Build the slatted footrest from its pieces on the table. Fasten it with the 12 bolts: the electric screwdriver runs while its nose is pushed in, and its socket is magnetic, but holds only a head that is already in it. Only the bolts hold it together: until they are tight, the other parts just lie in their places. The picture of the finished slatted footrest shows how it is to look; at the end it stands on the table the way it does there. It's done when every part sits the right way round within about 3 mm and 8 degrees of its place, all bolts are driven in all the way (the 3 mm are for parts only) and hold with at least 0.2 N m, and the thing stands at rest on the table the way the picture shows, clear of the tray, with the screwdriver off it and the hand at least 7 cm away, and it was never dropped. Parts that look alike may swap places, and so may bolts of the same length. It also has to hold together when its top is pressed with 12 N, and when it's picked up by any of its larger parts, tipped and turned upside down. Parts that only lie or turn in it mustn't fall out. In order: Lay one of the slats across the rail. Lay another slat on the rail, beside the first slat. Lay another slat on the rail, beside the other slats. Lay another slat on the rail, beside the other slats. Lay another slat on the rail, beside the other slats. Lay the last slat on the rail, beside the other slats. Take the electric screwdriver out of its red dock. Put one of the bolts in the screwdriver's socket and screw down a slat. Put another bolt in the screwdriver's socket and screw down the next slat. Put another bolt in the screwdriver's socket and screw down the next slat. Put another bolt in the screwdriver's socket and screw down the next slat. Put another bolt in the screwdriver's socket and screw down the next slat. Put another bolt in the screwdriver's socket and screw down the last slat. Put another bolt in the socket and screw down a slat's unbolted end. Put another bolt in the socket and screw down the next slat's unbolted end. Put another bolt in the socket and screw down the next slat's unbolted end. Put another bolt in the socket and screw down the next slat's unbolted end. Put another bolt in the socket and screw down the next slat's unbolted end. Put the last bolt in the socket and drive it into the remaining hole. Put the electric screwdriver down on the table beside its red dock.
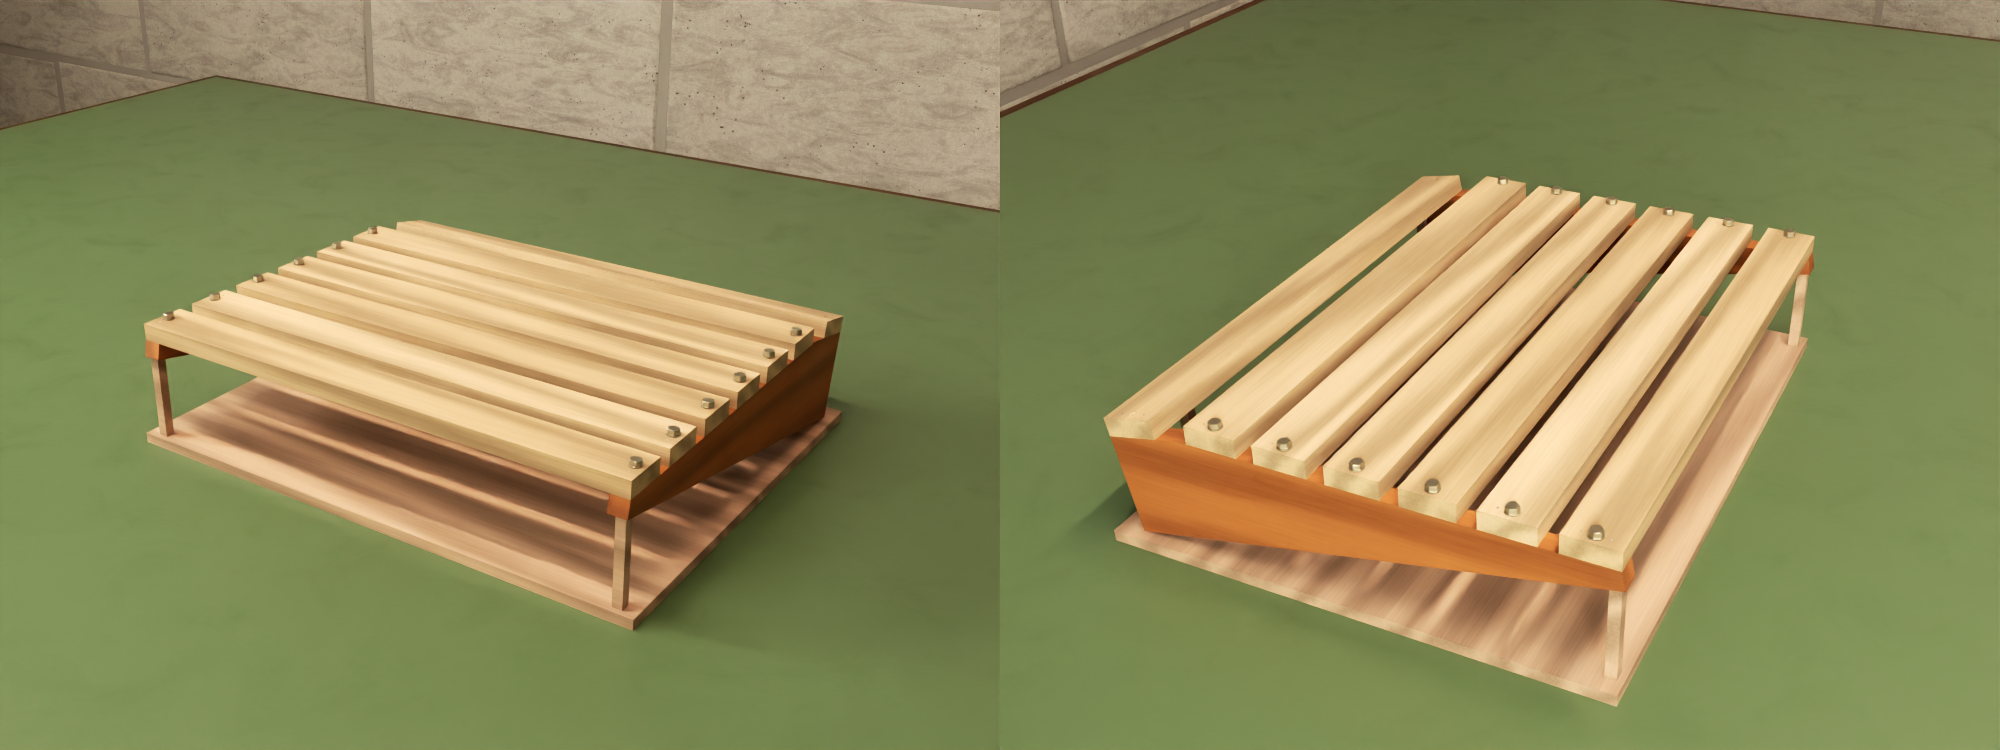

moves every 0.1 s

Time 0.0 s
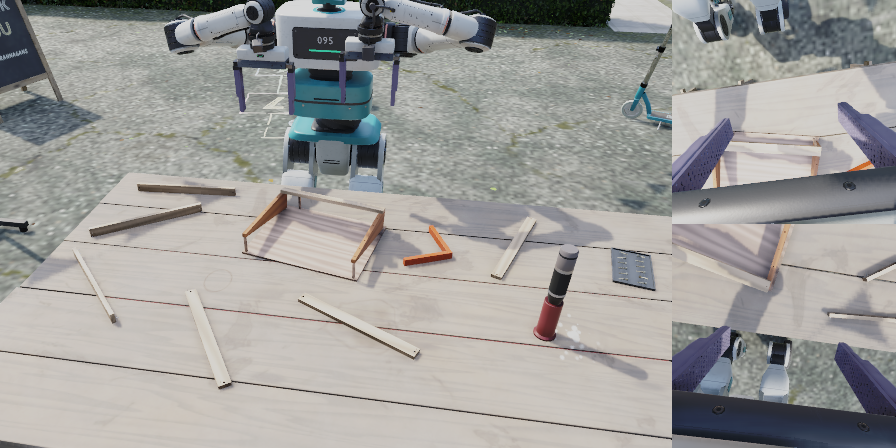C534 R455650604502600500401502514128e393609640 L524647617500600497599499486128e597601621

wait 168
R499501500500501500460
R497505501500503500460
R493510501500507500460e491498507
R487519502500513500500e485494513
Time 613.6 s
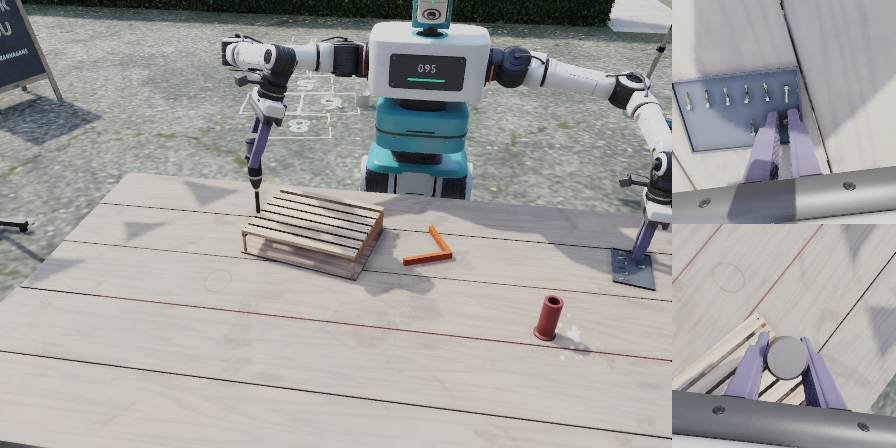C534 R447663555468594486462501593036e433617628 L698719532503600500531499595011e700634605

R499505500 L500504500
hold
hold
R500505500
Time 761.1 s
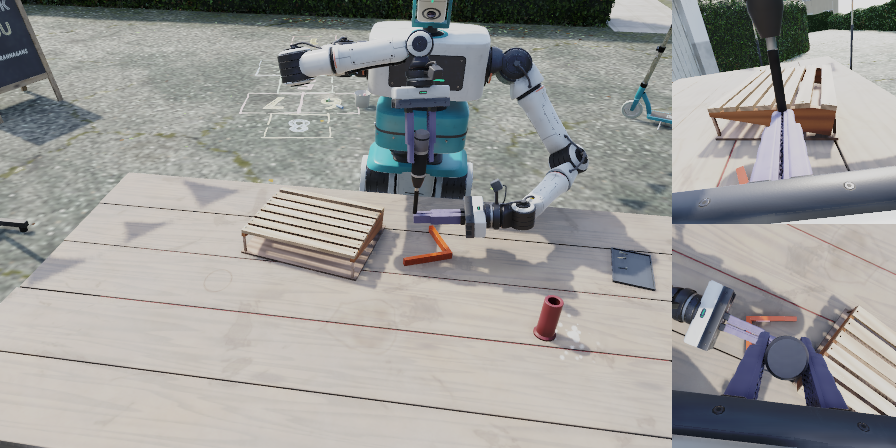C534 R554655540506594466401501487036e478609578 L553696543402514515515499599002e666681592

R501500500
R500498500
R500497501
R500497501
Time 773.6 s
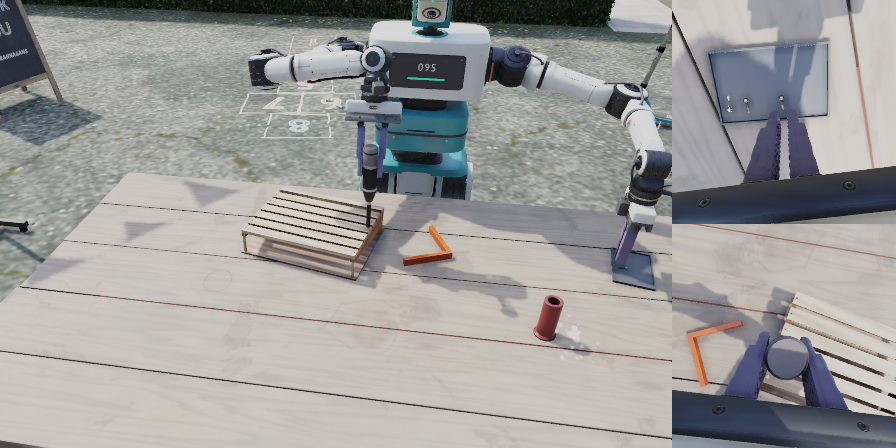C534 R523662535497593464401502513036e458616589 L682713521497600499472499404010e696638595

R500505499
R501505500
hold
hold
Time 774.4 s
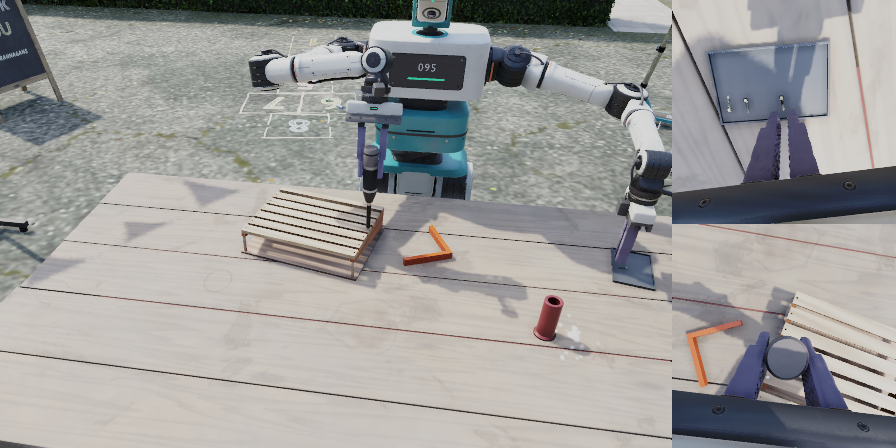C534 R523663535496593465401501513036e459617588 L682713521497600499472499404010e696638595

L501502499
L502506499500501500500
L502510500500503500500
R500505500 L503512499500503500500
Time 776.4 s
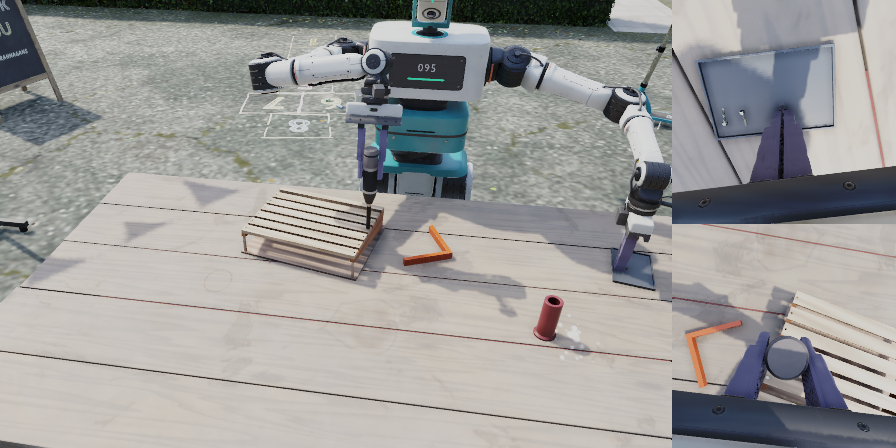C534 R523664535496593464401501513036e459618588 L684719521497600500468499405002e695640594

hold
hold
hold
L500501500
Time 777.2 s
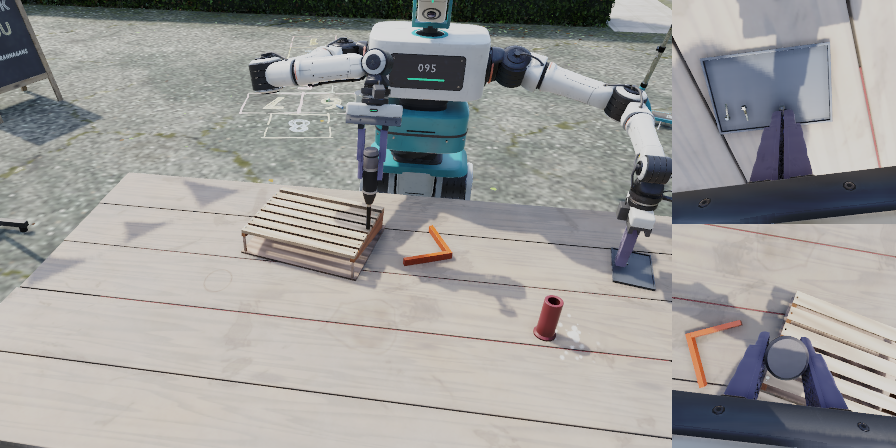C534 R523664535496593465401501513036e459618588 L683714521497600499467498406002e696639595

L476479504497517508500
L464489505496525511500
R500505500 L459495506495529512500
R500506500 L458497506495529513500
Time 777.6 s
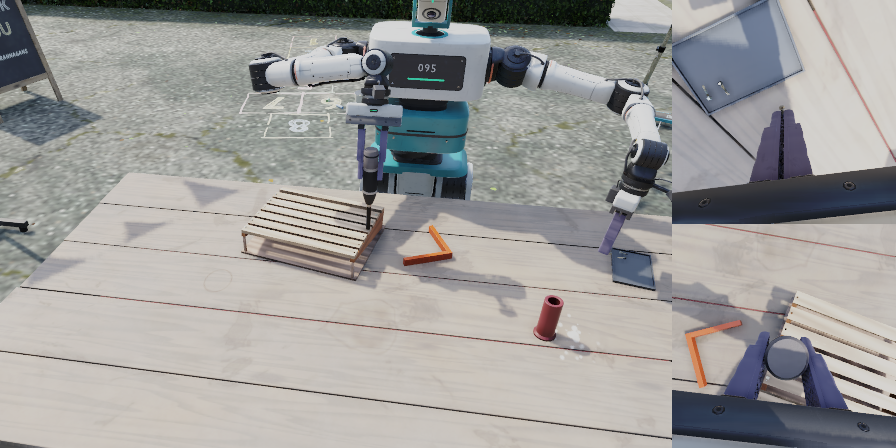C534 R523664535496593465401501513036e459618588 L669708523482598496438486423002e698636599

L459497506494529513500
L459497506494528513500
L459498507493528513500
L457498508492528514500
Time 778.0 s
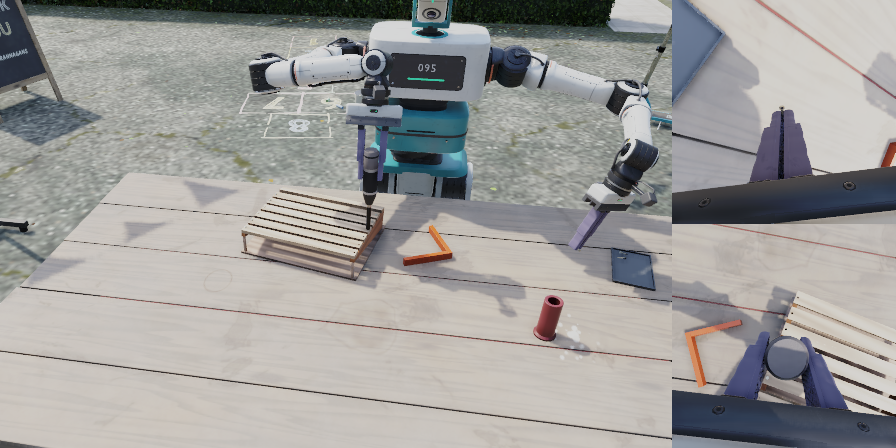C534 R523664535496593465401501512036e458618588 L654707525465594499418469452002e697638599

L458497508490527514500
L458496507489527514500
L457497507488526514500
L457497508487525514500
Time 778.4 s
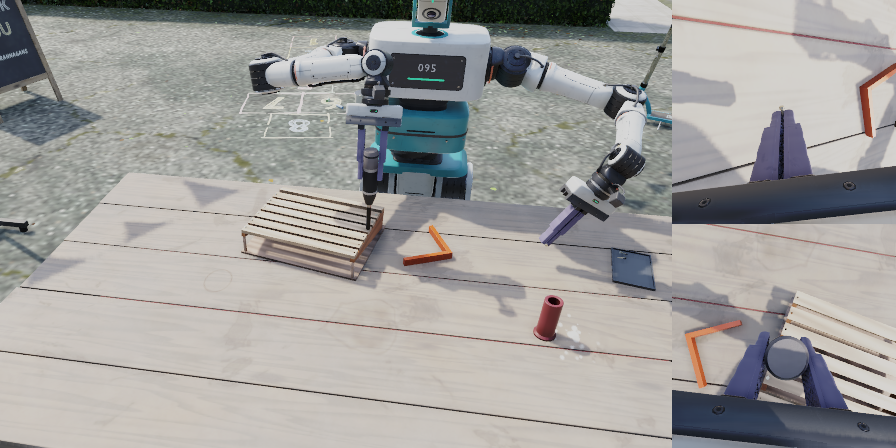C534 R523664535496593465401501513036e459618588 L633705529445583504417445499002e696641598

L456496508486524515500e496508495
L456496508485523516500
R500506500 L455496508483522516500
L455496508481521516500
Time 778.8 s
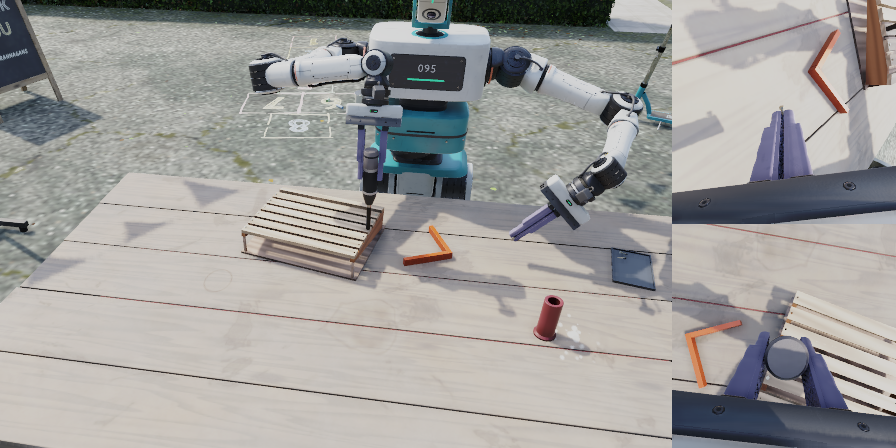C534 R523664535496593465401501513036e459619588 L613704532429570508438433540002e694646595

L454495508480519517500
L453495508480517517500
L453495508479516517500
L453495508477515518500
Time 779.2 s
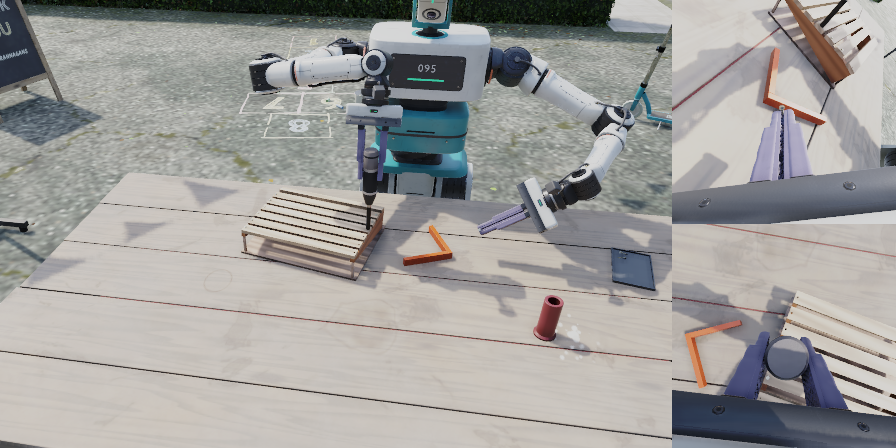C534 R523664535496593465401501513036e459619588 L593701536416554510470439574002e690655593

L453494509477513518500
L453493509477512518500
L453493508476511518500
L453494508476510518500
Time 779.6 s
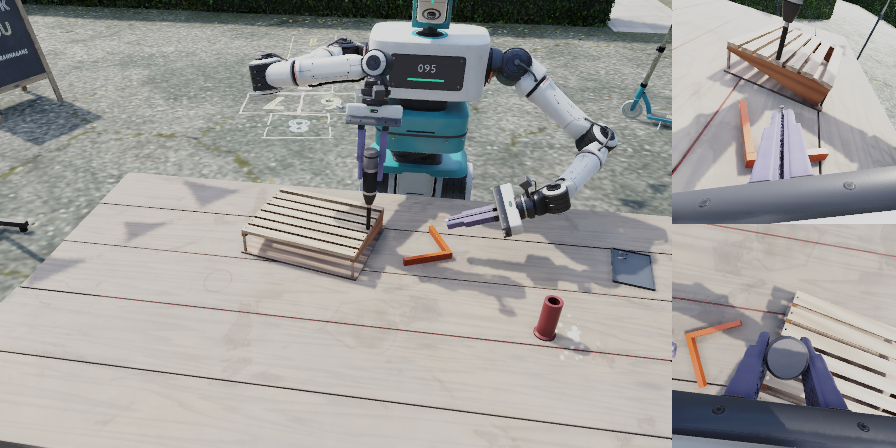C534 R523664535496593465401501513036e459619588 L574699539407536512497461592002e681668592

L455495508478509517500
L461495507481507515500
L472496505486504511500
L484498503491502506500
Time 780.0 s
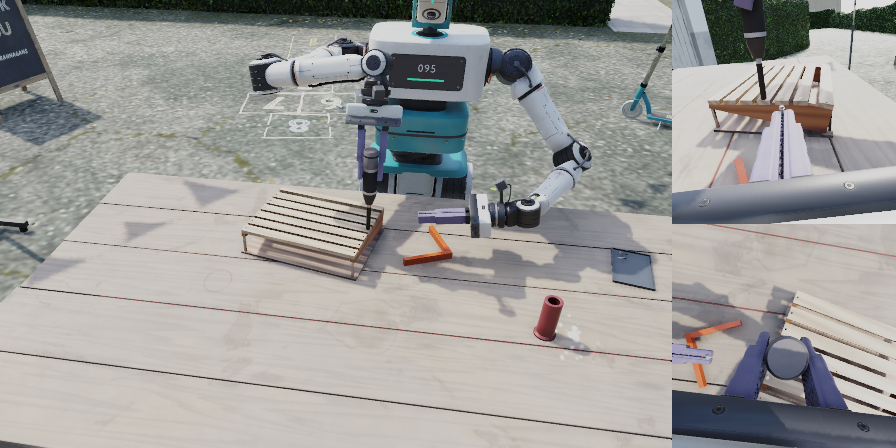C534 R523664535496593465401501513036e459619588 L555696543402515515515495599002e668680592

L493500501496501503500
hold
hold
hold
hold
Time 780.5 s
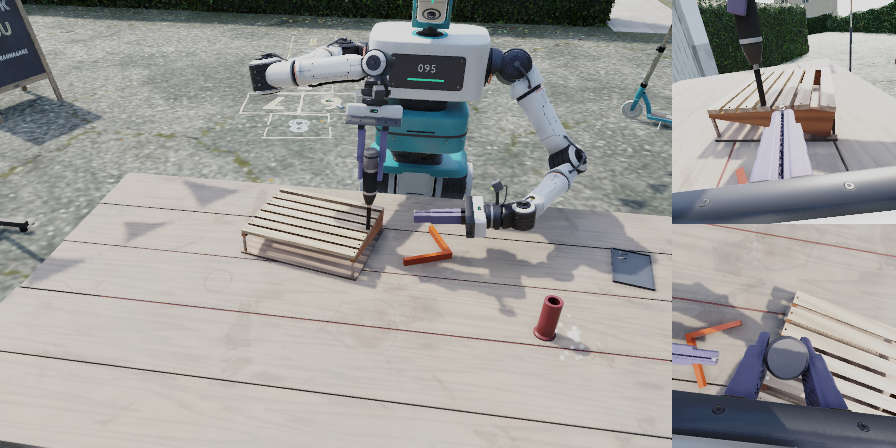C534 R523664535496593465401501513036e459619588 L554696543402513516516499599002e666682592

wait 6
R500505500
R499502500500497499500
R498498501500493498500
R498497501499494498500
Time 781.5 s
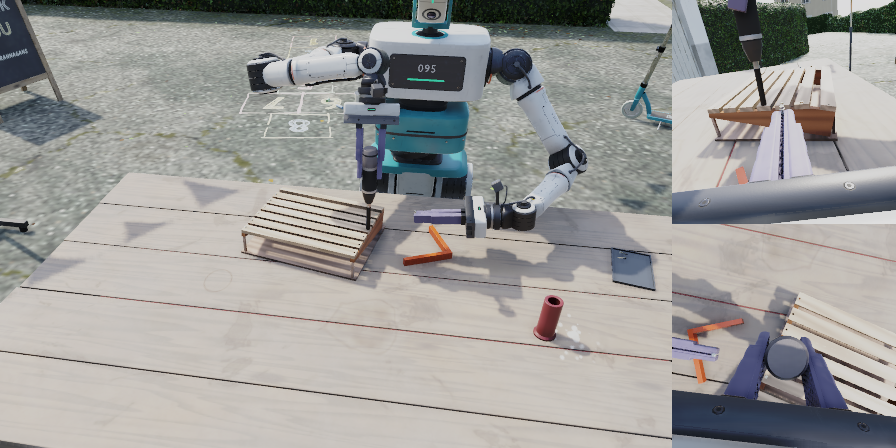C534 R523663535500593464400503507036e457619589 L554696543402513516516499599002e666682592

R499497500
R500495500500500500500
R500492500
R500492500
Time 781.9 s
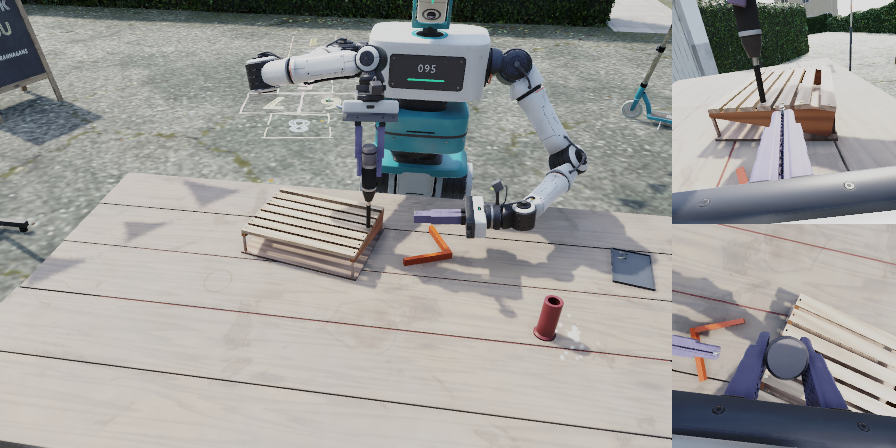C534 R523661535501593464400503507036e456618590 L554696543402513516516499599002e666682592

R500496499
R500498498
hold
hold
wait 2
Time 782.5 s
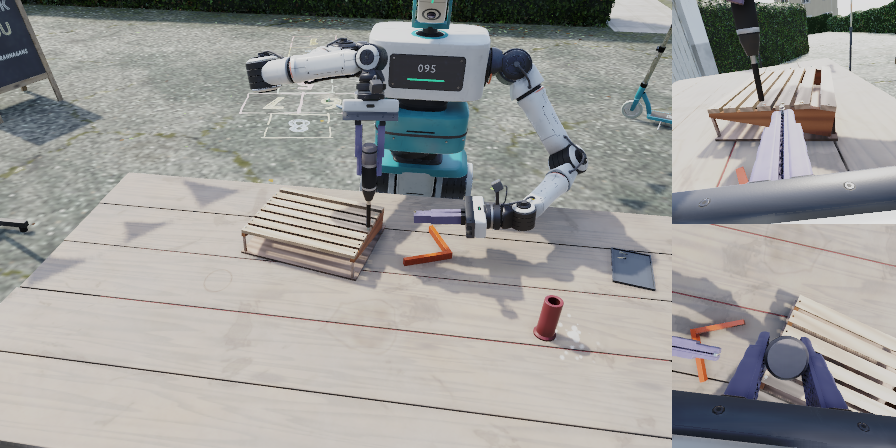C534 R523661534501593464400503507036e457618590 L554696543402513516516499599002e666682592

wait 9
R500498501
R501494501
R503489501
R511484502500498500500
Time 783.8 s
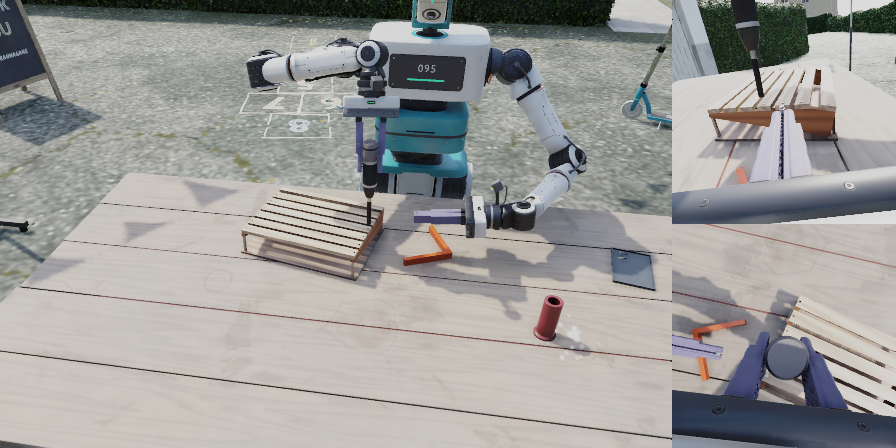C534 R523659535500593464400503507036e457617590 L554696543402513516516499599002e666682592

R522481504500496501500
R533482505500494501500
R541484506500492501500
R544486508500492500500
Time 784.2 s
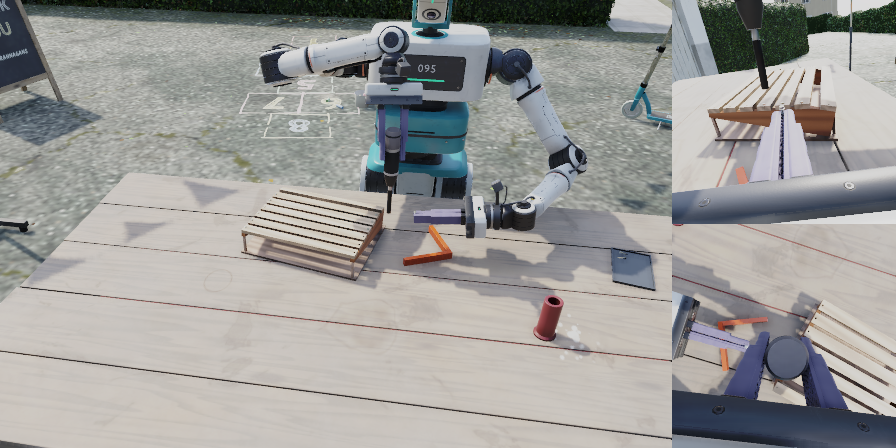C534 R536652537502594465400502498036e467612583 L554696543402513516516499599002e666682592

R543487508500493500500
R538493507500493500500
R529498505500494500500
R516504503
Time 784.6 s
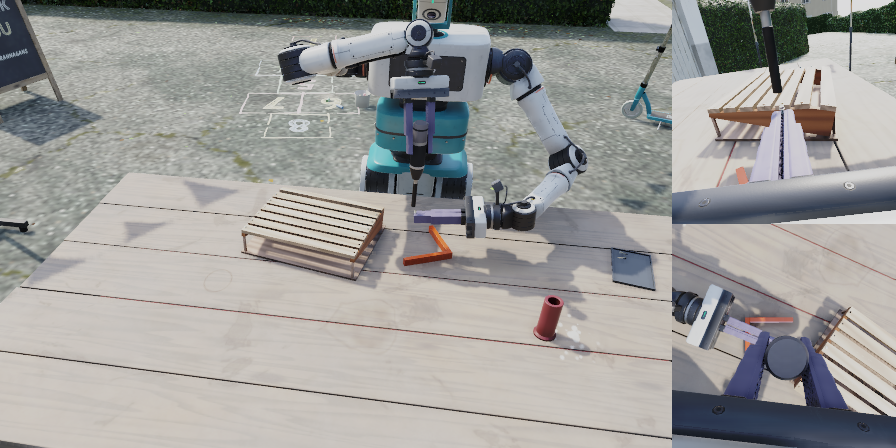C534 R554649540505594465401501487036e479608578 L554696543402513516516499599002e666682592

R506507502
R501505501
R500501501 L500499500
hold
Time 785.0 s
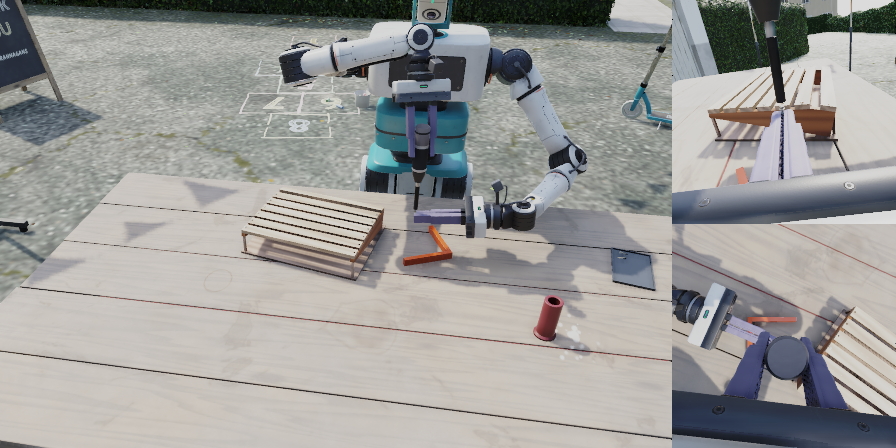C534 R554651540506594465401501487036e479609577 L554696543402513516516499599002e666682592

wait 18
R500499500
R500501499
R500503499
R500503500
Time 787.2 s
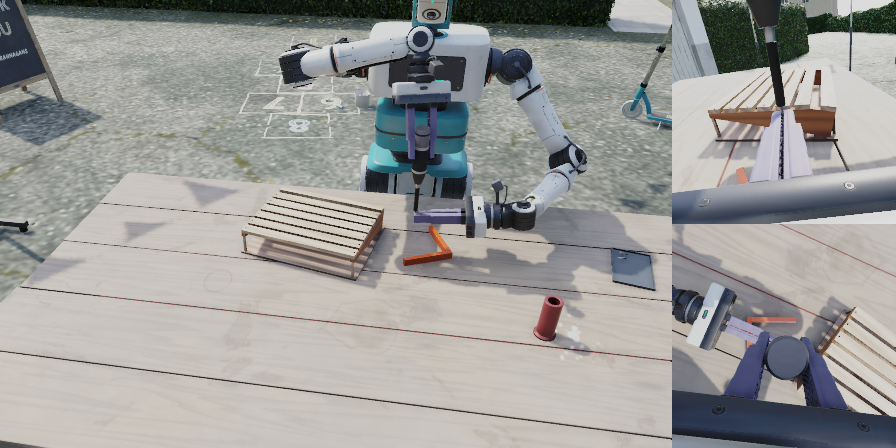C534 R554652540506594465401501487036e479610577 L554696543402513516516499599002e666682592

R500503501
hold
R500501501
hold
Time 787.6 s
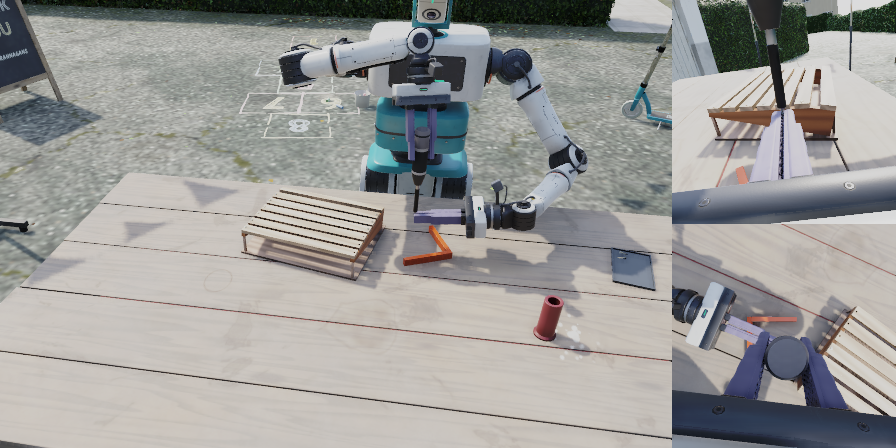C534 R554653540506594465401501487036e479610577 L554696543402514516516499599002e666682592

R501501500
R501502500
R500503501
R499504501
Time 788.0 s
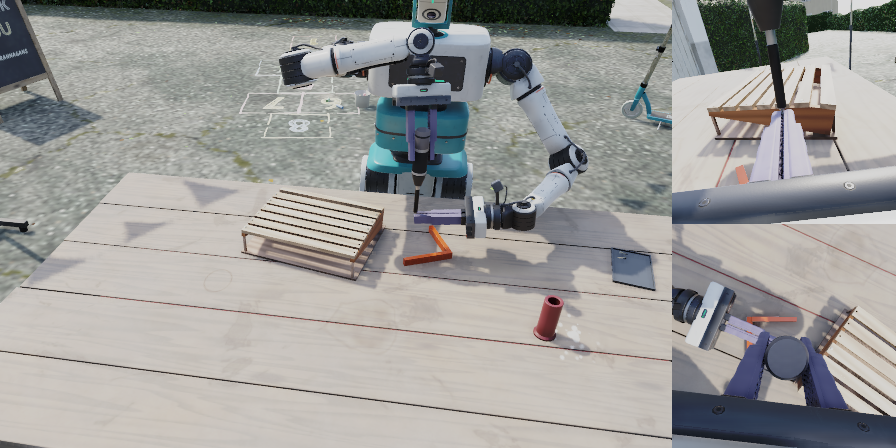C534 R554654540505594465401501487036e479610577 L554696543402514516516499599002e666681592

R499505500
R501505499
R501505499
R500503499
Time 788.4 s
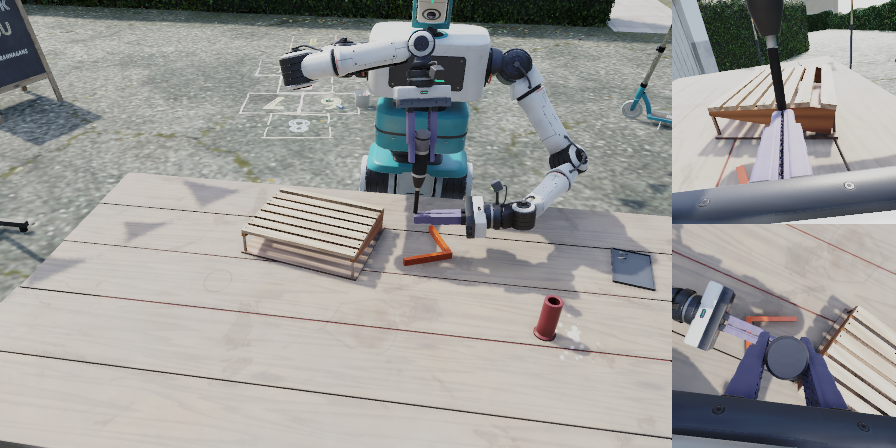C534 R555655540505594466401501487036e480611577 L554696543402514515515499599002e666681592

R498502499
R499502499
R501502498
R501501499499500501500 L500498501
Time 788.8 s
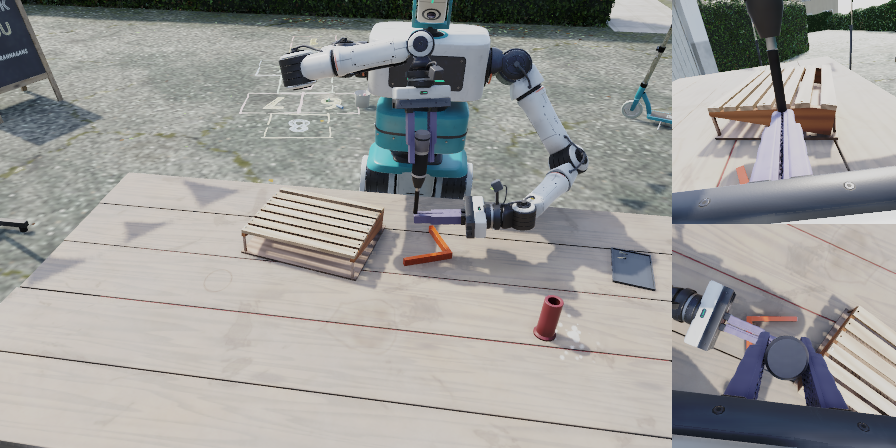C534 R555655540506594466401501487036e479611577 L554696543402514515515499599002e666681592

R500500500
R499498501
R499497500
hold
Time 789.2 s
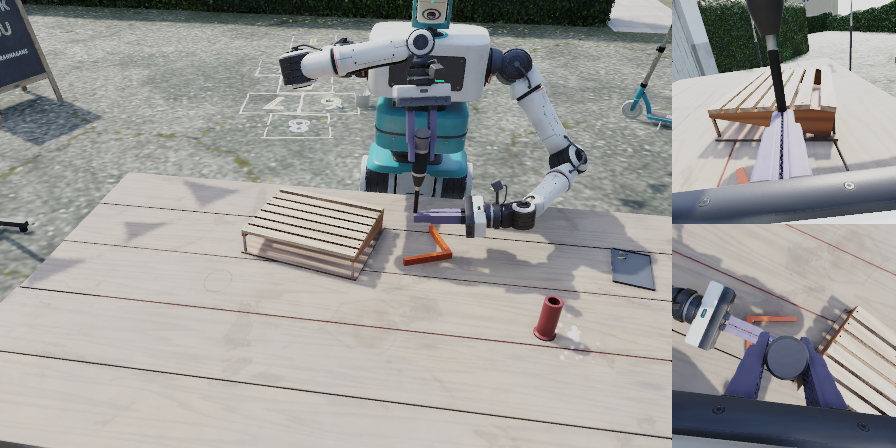C534 R554654540505594466401501487036e479610577 L553696543402514515515499599001e666681592

hold
hold
hold
R500499500
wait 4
L500500500500500500514
L500501500500500500509
hold
hold
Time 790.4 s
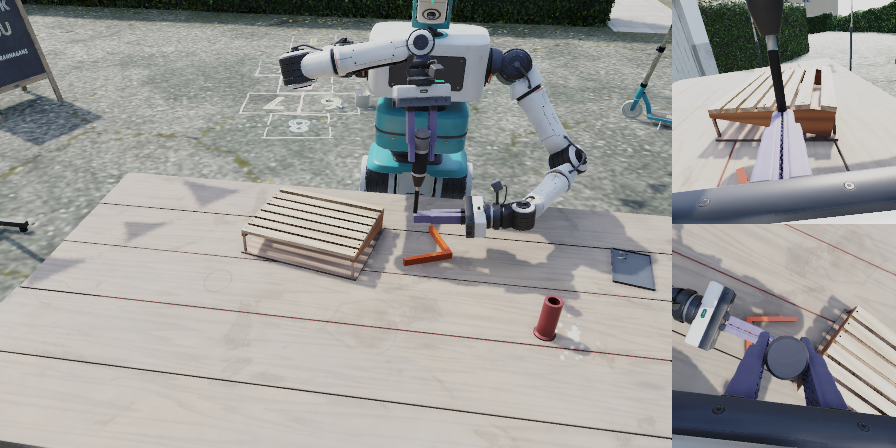C534 R554654540505594466401501487036e479610577 L553696543402513515515499599001e666682592

hold
hold
hold
R500495500 L504500500
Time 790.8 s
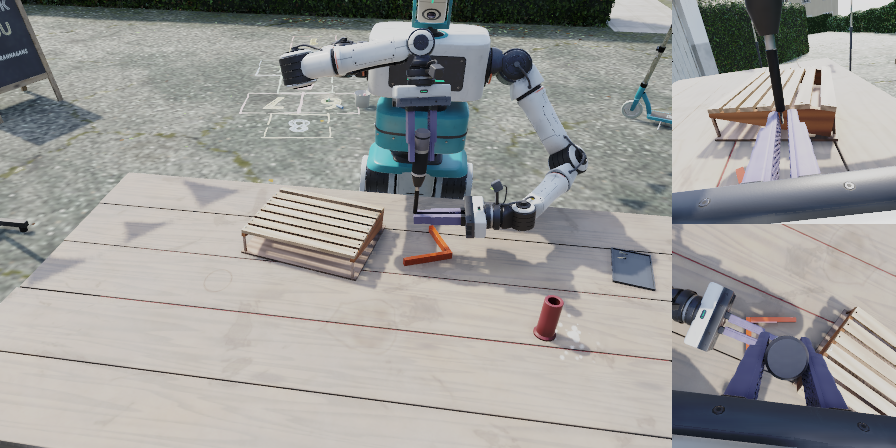C534 R554654540505594465401501487036e479610577 L553696543402513516515499599010e666682592

R500490500 L509499499
R493485498500501500500 L517499497501500498500
R483484493500504500500 L527499496504499496500
R470489487500507500500 L535500495511496492500
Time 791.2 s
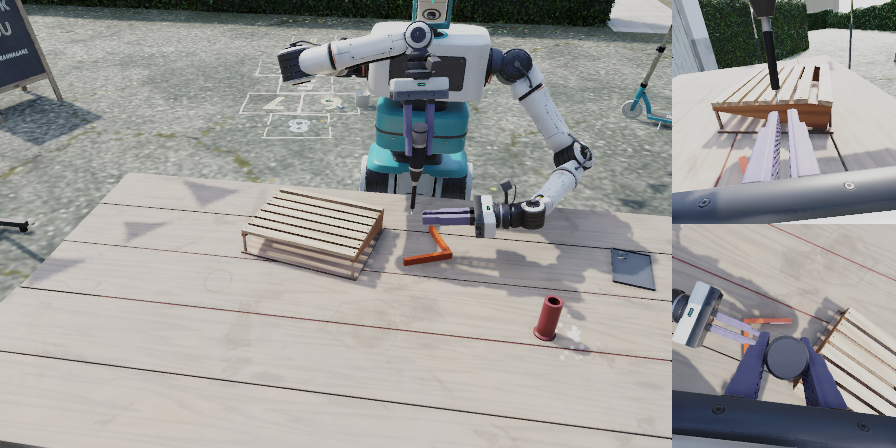C534 R551649538504594465401501490036e478608578 L561695542402516515515496599010e671679593

R458498483500509500500 L540503496519493486500
R451503480499510500500 L542505496522492483500
R450504480500511500500 L543506496523491482500
R455507482500510500500 L543506496523491482500
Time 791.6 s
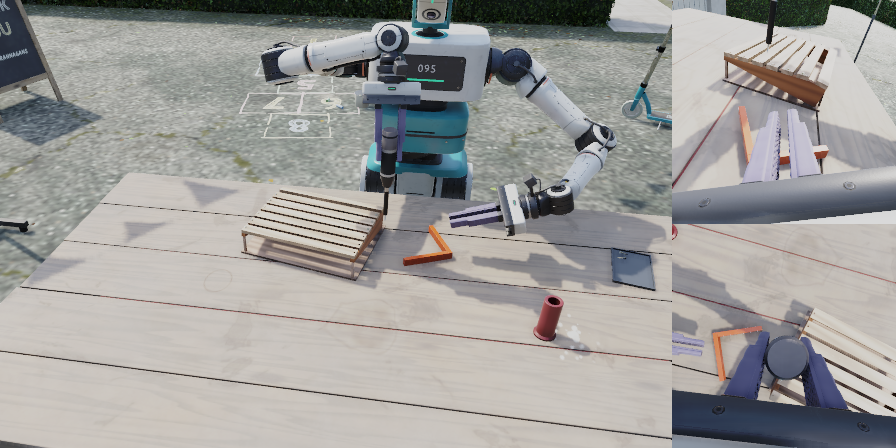C534 R534649531500593464400501502036e466611584 L576697540406532512501468595010e685666595

R463512486500508501500 L544506496523490483500
R476514491500506501500 L544506496523488483500
R490513496 L544506496522487483500
R498509499 L543505497521485484500
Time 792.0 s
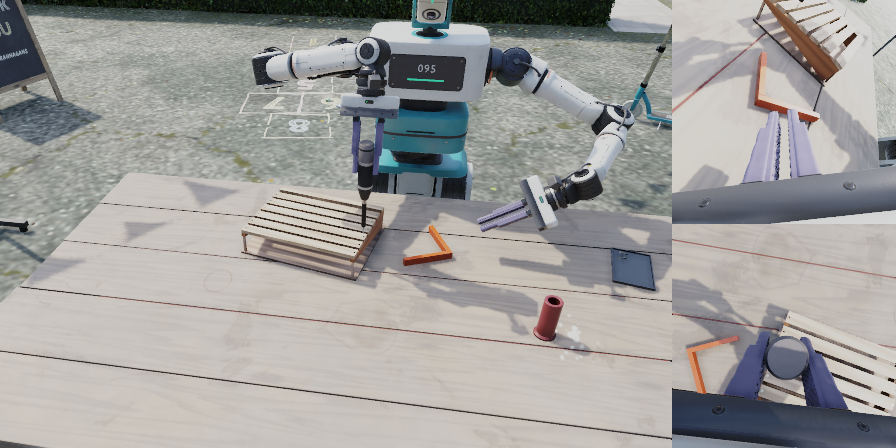C534 R520655525496594465401501513036e461615587 L596700539415552511474441576010e692653597

L543504496520483484500
L542504496520482484500
L542504496519481484500
L542504496517480485500
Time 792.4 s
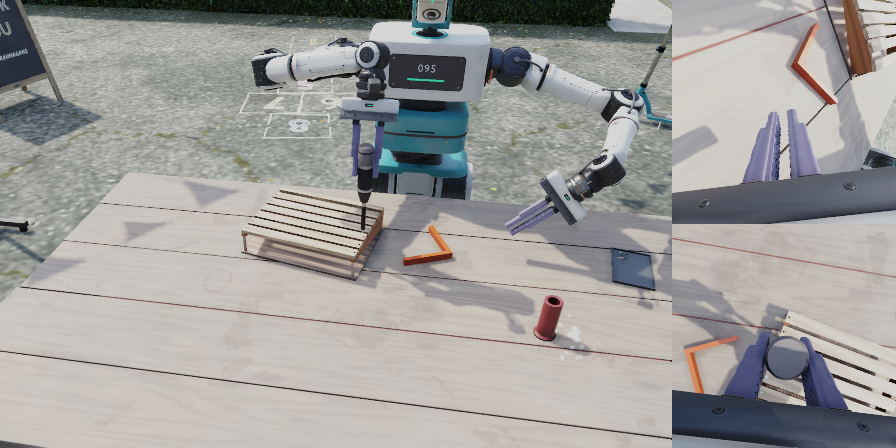C534 R520657525496594465401500513036e461615587 L617702537429570508439432540010e697643600

L541504497516479485500
L541504497515478485500
L540503496514477485500
L540503497513476486500
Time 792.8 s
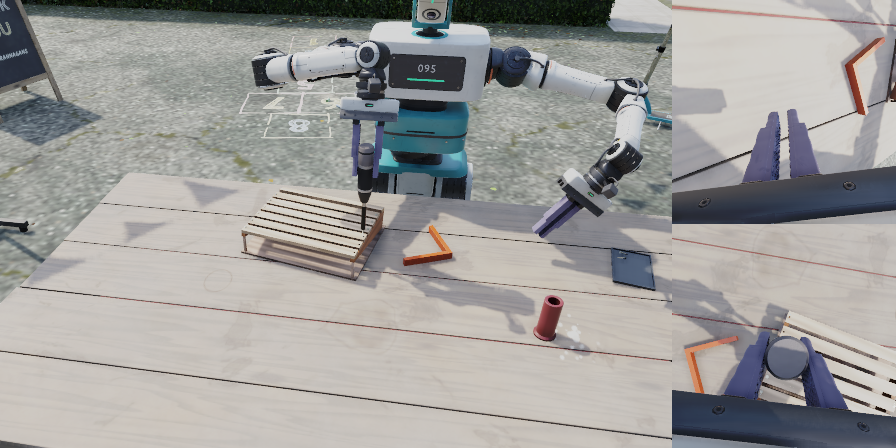C534 R520657525496594465401500513036e461615587 L635704535443582504418443501010e700637604

L540503496512475487500
L540502496511474487500
L540502496510473487500
L539502496509473488500
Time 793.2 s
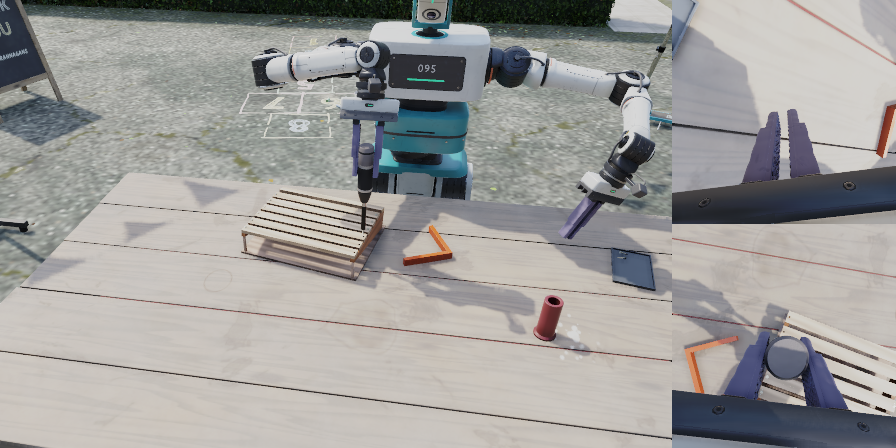C534 R520657525496594465401500513036e461615587 L653704534460592500416463460010e701633607

L539502497508473488500
L539502496507473488500
L539502496506472488500
L538502497505472488500
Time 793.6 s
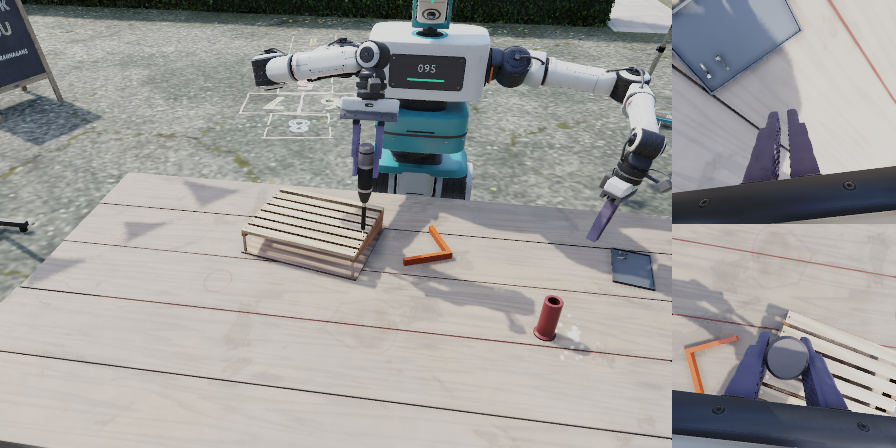C534 R520657525496594465401500513036e461615587 L669705533477597497436483425010e701632608

L538502498505472487500
L534506499505475489500
L527513499504479491500
L519517500503486493500
